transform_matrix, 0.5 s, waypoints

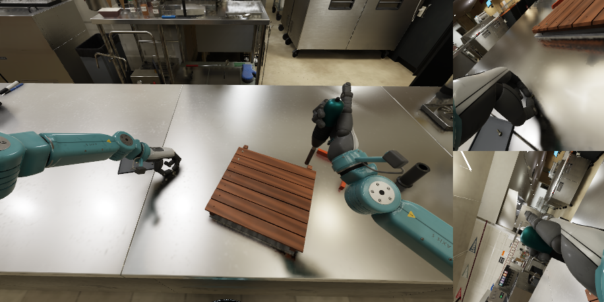R 512 -181 350, 49 78 40, 86 -51 -4, 0, tips 66 97 78, 20 30 82, 5 25 67. L 581 207 -5, -11 -12 -99, -75 67 0, 0, tips 18 -37 106, 18 -57 108, 6 -43 74. Base. Head 0 48. Camera 150 0 591, 67 0 -74, 0 -100 0
right matrix: -0.171 0.856 0.487 0.512 -0.362 -0.515 0.777 -0.181 0.916 -0.043 0.398 0.350; gripper: 0.000; thumb: 0.066 0.097 0.078; index: 0.020 0.030 0.082; middle: 0.005 0.025 0.067
left matrix: -0.657 -0.746 -0.111 0.581 -0.735 0.666 -0.125 0.207 0.167 0.000 -0.986 -0.005; gripper: 0.000; thumb: 0.018 -0.037 0.106; index: 0.018 -0.057 0.108; middle: 0.006 -0.043 0.074
base: 0.000 0.000 0.000
head: -0.001 0.839

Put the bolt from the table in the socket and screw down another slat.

right matrix: -0.169 0.856 0.488 0.512 -0.357 -0.515 0.779 -0.180 0.919 -0.043 0.393 0.351; thumb: 0.065 0.096 0.080; index: 0.021 0.030 0.070; middle: 0.005 0.029 0.061
left matrix: -0.657 -0.745 -0.114 0.581 -0.735 0.667 -0.123 0.207 0.168 0.002 -0.986 -0.006; thumb: 0.019 -0.044 0.102; index: 0.019 -0.050 0.103; middle: 0.007 -0.043 0.069
